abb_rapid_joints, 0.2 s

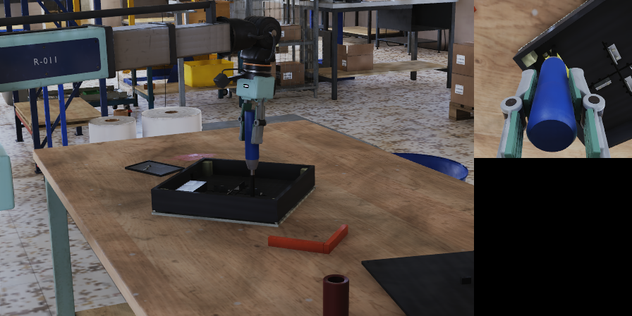R joints -15 91 123 123 0 -99 1, 701 174 197, -13 -3 -99, -25 97 0, 31. Torso joints 685. Base. Camera 16 -1396 583, 37 90 -25, 92 -39 -2
MoveAbsJ [-15.0,90.6,122.8,122.8,-0.3,-98.6,0.5], vmax, fine, tool0;
g_MoveTo 31.1;
Set_torso [685.0];
Set_base [0.0,0.0,0.0];

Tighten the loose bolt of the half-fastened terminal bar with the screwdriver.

MoveAbsJ [-15.0,90.7,122.5,122.5,-0.4,-98.5,0.6], vmax, fine, tool0;
g_MoveTo 21.5;
